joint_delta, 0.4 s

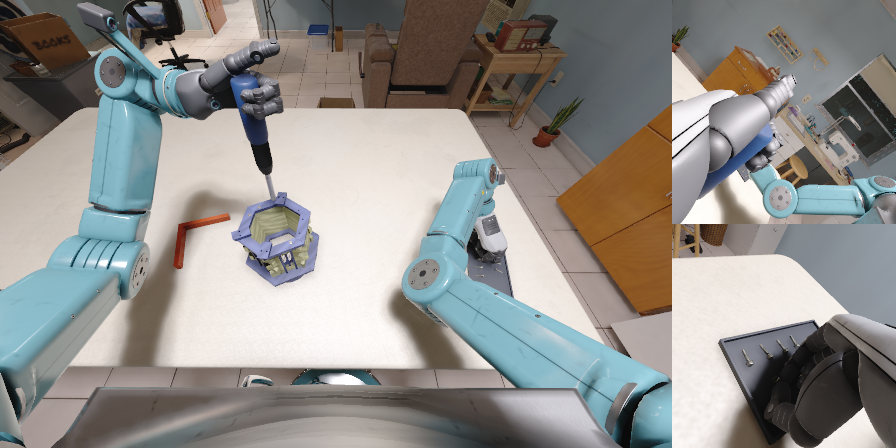R joints 50 -17 40 76 -73 -115 123, 446 -376 -2, 4 -15 -99, -96 -29 1, 0, tips 18 39 105, 19 55 107, 7 43 71. L joints 57 23 -15 92 122 -89 44, 436 93 378, -79 -61 0, -61 79 8, 0, tips 67 -94 80, 22 -48 81, 5 -45 80. Torso joints 244. Base. Head 0 55. Camera 167 0 526, 57 0 -82, 0 -100 0

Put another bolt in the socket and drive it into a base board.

R499500501499501501501500t500503499i501498500m500500496 L502500499501499499500500t497498500i500500494m500500495
